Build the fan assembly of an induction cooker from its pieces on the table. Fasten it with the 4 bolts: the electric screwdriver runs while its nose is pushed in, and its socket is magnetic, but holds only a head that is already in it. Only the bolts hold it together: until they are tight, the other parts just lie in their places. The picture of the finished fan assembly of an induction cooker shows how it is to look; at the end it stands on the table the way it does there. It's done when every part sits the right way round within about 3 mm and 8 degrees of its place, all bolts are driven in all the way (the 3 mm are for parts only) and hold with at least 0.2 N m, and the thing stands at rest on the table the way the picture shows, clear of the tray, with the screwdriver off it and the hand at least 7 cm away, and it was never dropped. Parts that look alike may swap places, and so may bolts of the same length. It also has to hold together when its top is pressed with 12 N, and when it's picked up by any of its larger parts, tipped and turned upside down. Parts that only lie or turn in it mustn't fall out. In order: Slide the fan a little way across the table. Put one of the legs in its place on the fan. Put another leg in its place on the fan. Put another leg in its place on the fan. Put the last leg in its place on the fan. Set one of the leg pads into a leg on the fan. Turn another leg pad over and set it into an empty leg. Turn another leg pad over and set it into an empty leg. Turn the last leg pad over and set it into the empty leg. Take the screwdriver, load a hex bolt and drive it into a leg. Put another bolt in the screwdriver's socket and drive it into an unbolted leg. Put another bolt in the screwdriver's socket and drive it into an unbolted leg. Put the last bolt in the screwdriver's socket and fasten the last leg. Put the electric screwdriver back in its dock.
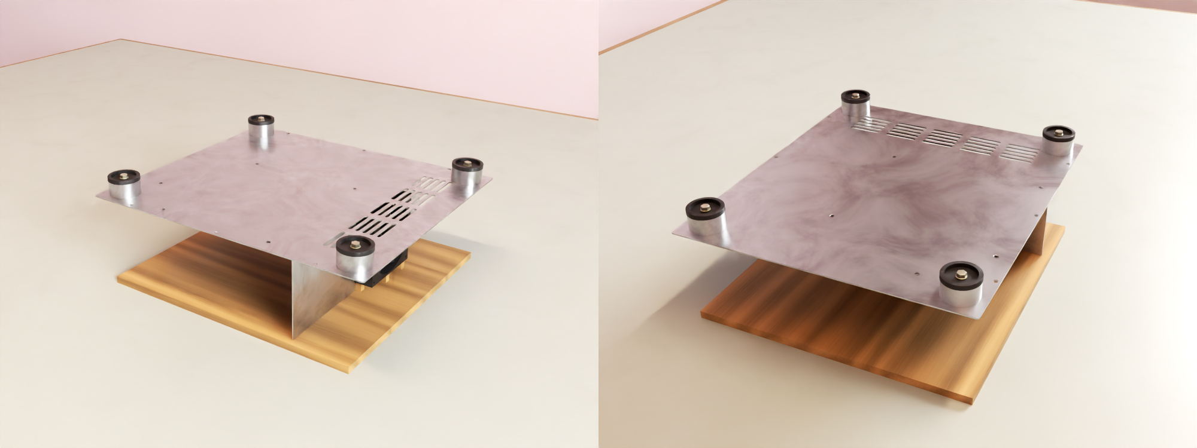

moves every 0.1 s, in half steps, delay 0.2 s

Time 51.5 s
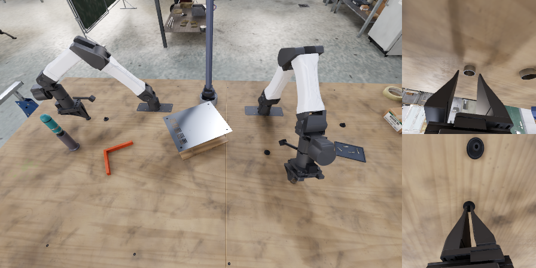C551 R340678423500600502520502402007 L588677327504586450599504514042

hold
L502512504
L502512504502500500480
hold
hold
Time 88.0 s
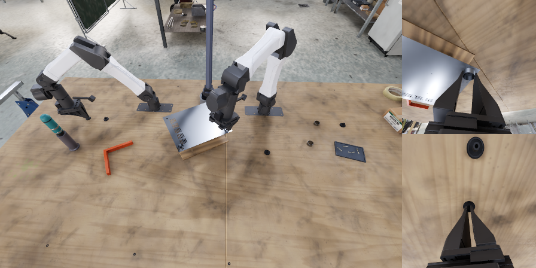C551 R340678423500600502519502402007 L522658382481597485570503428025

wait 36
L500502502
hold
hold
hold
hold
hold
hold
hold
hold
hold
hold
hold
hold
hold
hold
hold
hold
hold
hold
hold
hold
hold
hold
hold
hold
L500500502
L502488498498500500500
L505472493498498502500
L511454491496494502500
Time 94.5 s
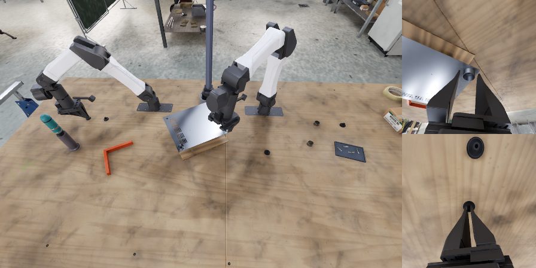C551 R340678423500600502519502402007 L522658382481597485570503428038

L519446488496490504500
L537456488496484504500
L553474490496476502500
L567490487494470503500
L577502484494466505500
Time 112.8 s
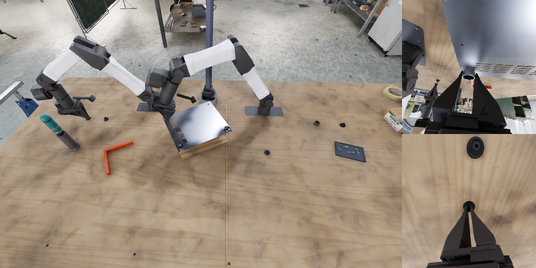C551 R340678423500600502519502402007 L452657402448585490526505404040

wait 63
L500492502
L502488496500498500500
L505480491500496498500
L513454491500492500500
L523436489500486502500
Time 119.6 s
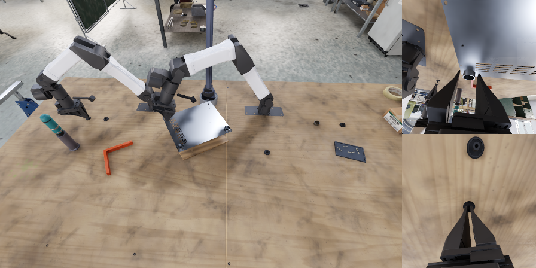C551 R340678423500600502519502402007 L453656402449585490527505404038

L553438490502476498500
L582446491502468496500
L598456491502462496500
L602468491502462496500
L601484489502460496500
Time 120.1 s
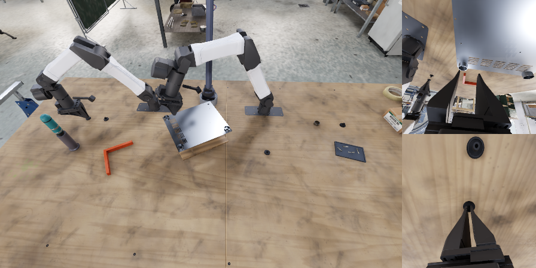C551 R340678423500600502519502402007 L466645400454587482545505411038

L605496486502460496500
L603502485502460496500
L599500481502460496500
L596502477502460496500
L598504475504460498500
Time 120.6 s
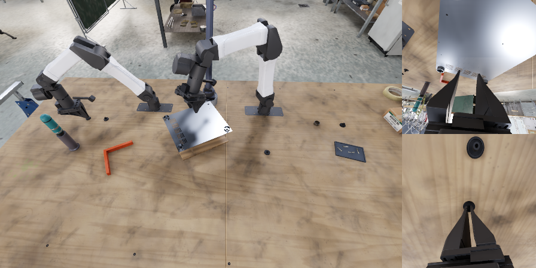C551 R340678423500600502519502402007 L489643397464589470571505430038

L596506473504460498500
L593506472504460496500
L591508470502460496500
L593510470504460496504
L595510465504460496500
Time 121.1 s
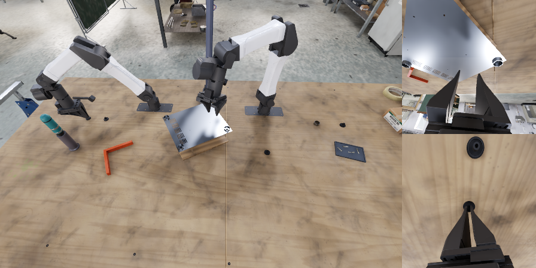C551 R340678423500600502519502402007 L510645391477590463590505456038

L595510463504460496500
L595512465506462495500
L597512467506462495500
L599512469508464495500
L601512471508464497500
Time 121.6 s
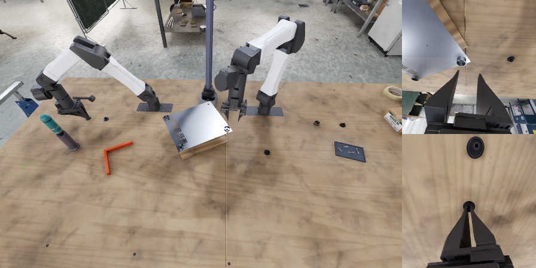C551 R340678423500600502519502402007 L532647382492592462599503486042

L601512471506464497500
L600512473506466499500
L598512479506470499500
L601510485506470501500
L605510488504470502500
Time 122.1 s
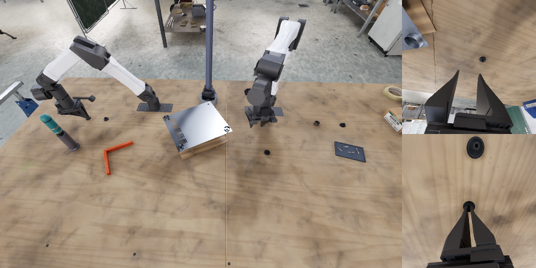C551 R340678423500600502519502402007 L559650373506594466598500518042

L610510490504470502500
L610512498506470501500
L611512504506470503500
L608516510506470503500
L602520517504472504500
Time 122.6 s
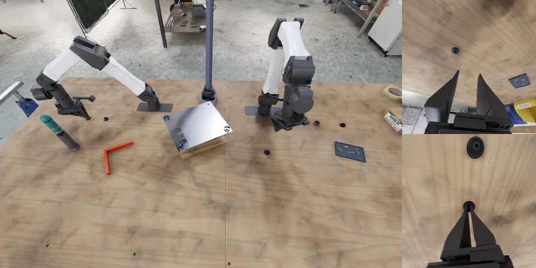C551 R340678423500600502519502402007 L583652372512595471591500541042

L599518523504470504500
L600514529502470504500
L597514540502468504500
L596512548500468502500
L594512554500466502500
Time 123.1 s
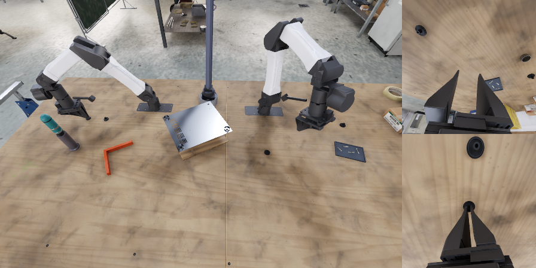C551 R340678423500600502519502402007 L608655377517596477578501563042

L595514558500466502500
L583522563500464504500
L571528565502464504500
L559530560502468504500
L549532557503472506500
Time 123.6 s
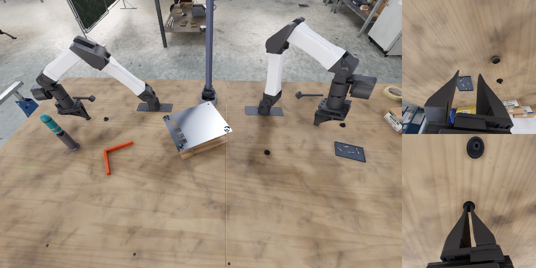C551 R340678423500600502519502402007 L630658392522596484556501583042

L538536552503474506500
L529538547502474504500
L522538538502480502500
L517536528500486502500
L512532517500490502500
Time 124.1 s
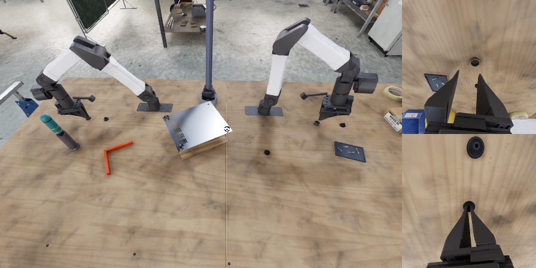C551 R340678423500600502519502402007 L639665403523597490536501593042

L507526509
L503520506
L501516506
L501510506502498502500
L500508504
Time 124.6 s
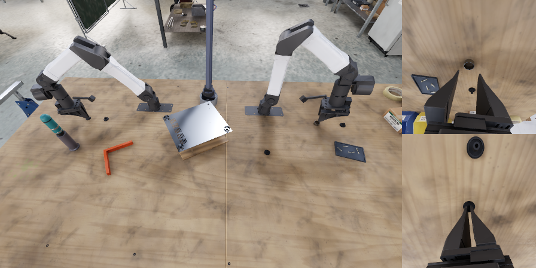C551 R340678423500600502519502402007 L641670405524597491532501595042

hold
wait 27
L500506502
L500514500500502502500
L500526500
L498536498
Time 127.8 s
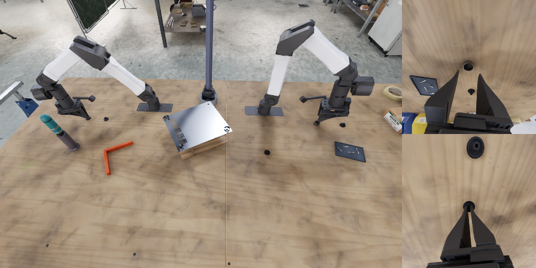C551 R340678423500600502519502402007 L641671405523597491533501595042

L498536500500502500500
L500532500
L500524498
L498518498
L496514498
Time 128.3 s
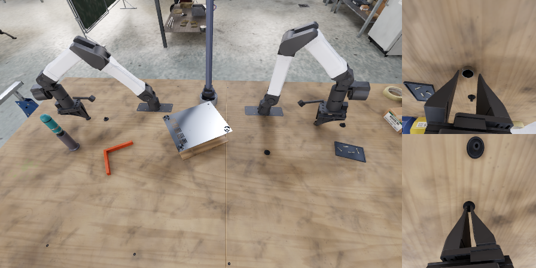C551 R340678423500600502519502402007 L642677405523597491534501594042

hold
L496508496500500502480
hold
hold
L498508498
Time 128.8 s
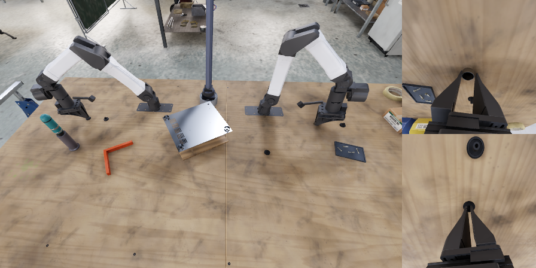C551 R340678423500600502519502402007 L641678405523597491534501594025

hold
L498508498500500502496
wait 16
L498506498
L500494496500502500500
L501478494498504498500
L499458490498508498500
L495444489498512496500
L488444485498520496500
L480454484498528498500
L468466481500534500500
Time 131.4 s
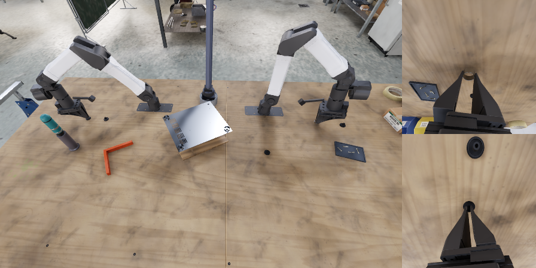C551 R340678423500600502519502402007 L640672403523597489538501592025

L461476476500538500500
L456482469498540500500
L451488461498540500500
L443492456498540502500
L438492450500538504500
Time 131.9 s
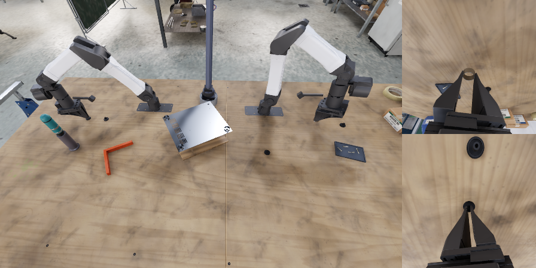C551 R340678423500600502519502402007 L632665398519597483563502578025

L432488445500538502500
L427480438500538498500
L419476437500538496500
L413478439500538498500
L406484450498536500500
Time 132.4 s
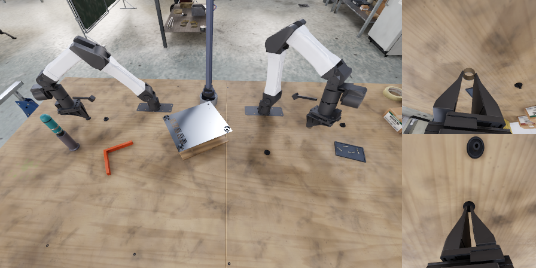C551 R340678423500600502519502402007 L616663385512597479584502554025

L405486458498534500500
L400486467500532498500
L396484471500532498500
L395482477498532498500
L396480483498534498500
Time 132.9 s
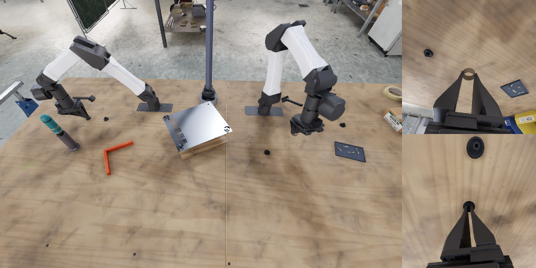C551 R340678423500600502519502402007 L592661374504597476596502526025

L393482496498534500500
L390488508500534500500
L392490522500534500500
L395486534500534498500
L400484543498536498500
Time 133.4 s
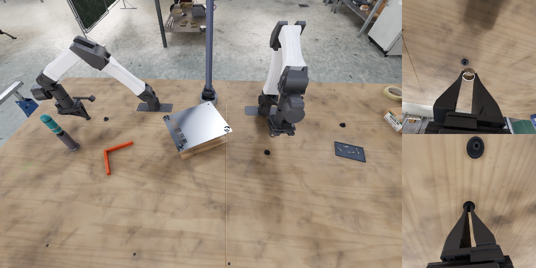C551 R340678423500600502519502402007 L566658372497597475600503498025

L407482552498536500500
L414482558500538500500
L420484559500538500500
L426486560500538498500
L433488564500538498500
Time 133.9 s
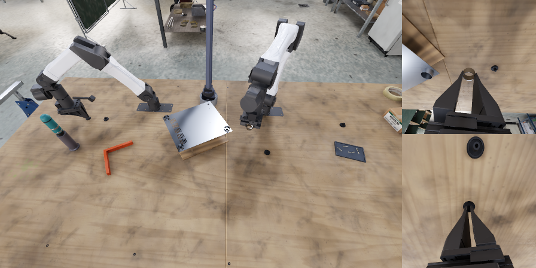C551 R340678423500600502519502402007 L542656384489597478594503467025

L439488567500538498500
L443488569500538500500
L449488568500540500500
L455488567502542500500
L458486561502542498500
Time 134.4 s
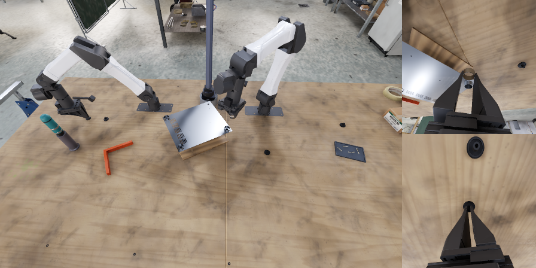C551 R340678423500600502519502402007 L526653400482597482579503438025

L458486555502540498500
L459486551502540500500
L463488548502540500500
L463488546502540500500
L461490547500540500500
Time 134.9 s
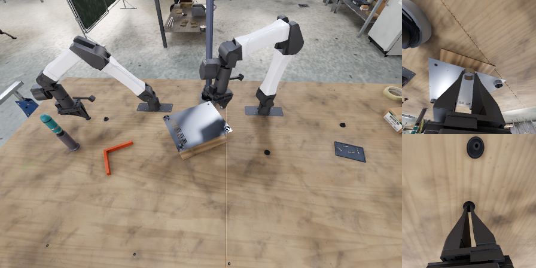C551 R340678423500600502519502402007 L516650414478597490554504416025

L458494541500538500500
L460498535500536500500
L463502528502530502500
L468504524502526502500
L472510519502522500500
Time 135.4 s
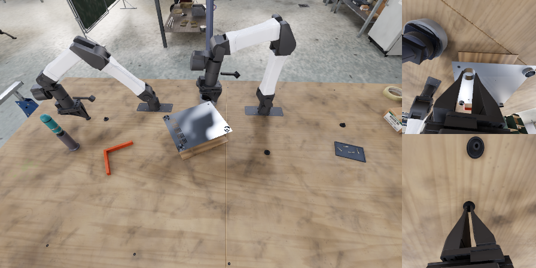C551 R340678423500600502519502402007 L507649423475597497527503404025

L477518515500518500500
L483520512500514500500
L487520507500510502500
L494520505
L498518504502504498500
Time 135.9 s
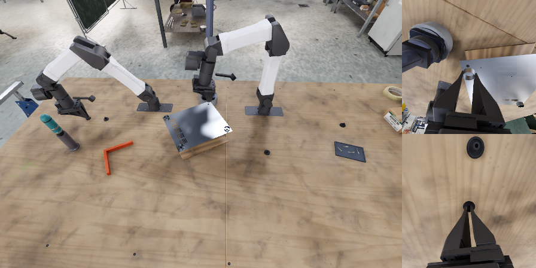C551 R340678423500600502519502402007 L502652426475597500513504401025

L500514504
hold
hold
hold
hold
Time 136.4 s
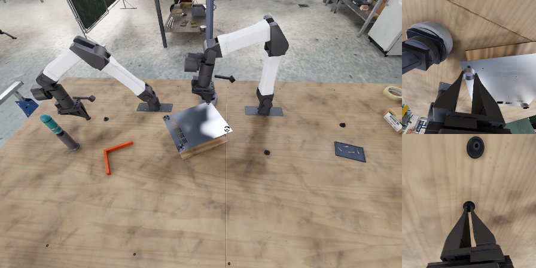C551 R340678423500600502519502402007 L502654426475597501512504401025

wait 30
L500510504
L500518504500502498500
L502526504
L502526504
L500524504502502496500
L498516504
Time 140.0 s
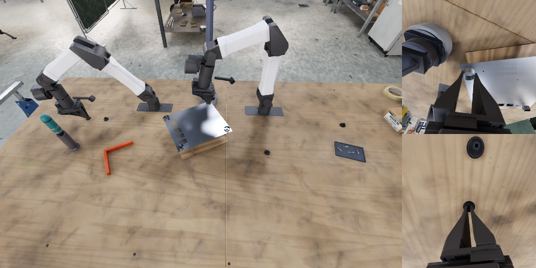C551 R340678423500600502519502402007 L502657426475597501511504401025

L498512504500502498500
hold
L498508502500502500515
L498508504500502500513
hold
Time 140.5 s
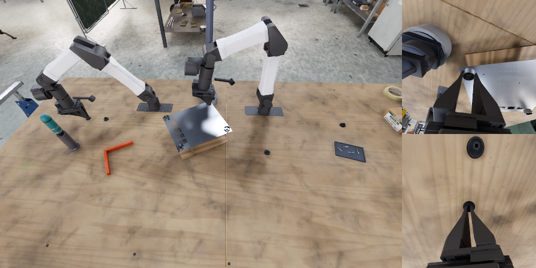C551 R340678423500600502519502402007 L502658426476597501511504401038

hold
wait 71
R500494498 L500498500500500500500
R499478494498500502500 L500484498500498502500
R503460492494500503500 L498468496502496504500
R513446489490500505500 L495452494505492508500
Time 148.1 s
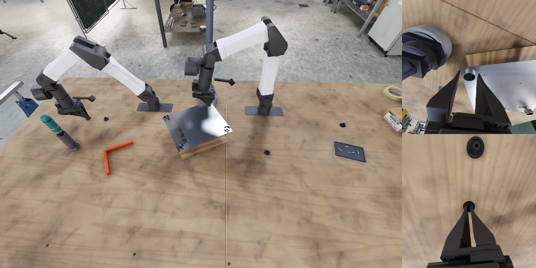C551 R340677423500600502520502402007 L502658426477597501511504401038

R528436481485500508500 L495448492507488509500
R545434471475498513500 L499456490511482513500
R564444463469498513500 L501468488514478515500
R578458455465498512500 L502474484518474516500
R581470447463496510500 L502480484520472518500
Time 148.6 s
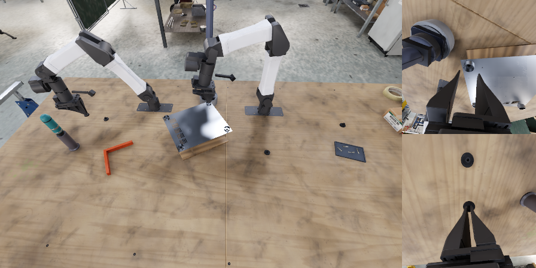C551 R347666419495599490520491402007 L502650425472596504520510402038

R580478439461494508500 L504486483520470518500
R575480433460492506500 L504488485520472520500
R573480428462490504500 L504488483520472520500
R572480426462490502500 L502488482520472520500
R574480425462488500500 L500490482521474522500
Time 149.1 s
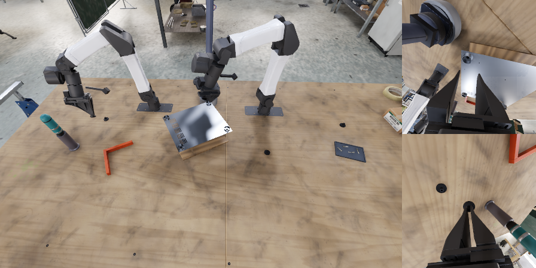C551 R365659406490591460526464411007 L503646420456589510538529412038

R580478425461486496500 L500490482521474522500
R580476425463484492500 L500488482522474522500
R584476426465482490500 L500486480522474522500
R589476430467482490500 L502486478521476522500
R594474435468480487500 L501486476521476524500
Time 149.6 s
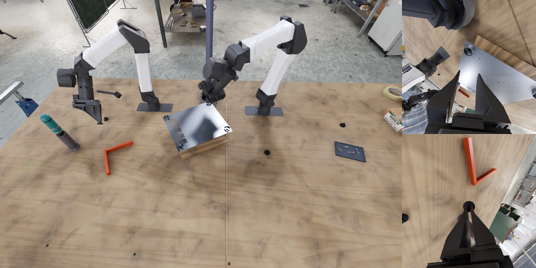C551 R383655388498575434534438429007 L503644416440579513549550428038

R594472441470478485500 L499486476521476524500
R595472449472476483500 L499486476521476524500
R602476457474474481500 L501484476521478526500
R607476464476472481500 L503484474521478528500
R605476470478470480500 L503486470521480528500
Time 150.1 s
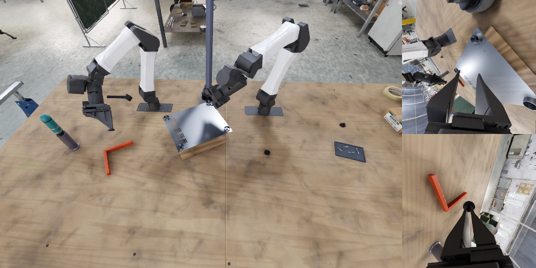C551 R404649373518556419536419453007 L503641409424564511551569448038

R602474479480470480500 L502484468521482528500
R603476489484470480500 L502482468521482528500
R606474496486468479500 L504480467521482528500
R607472504486468479500 L506478465519484530500
R602474511488468479500 L510480463519486530500
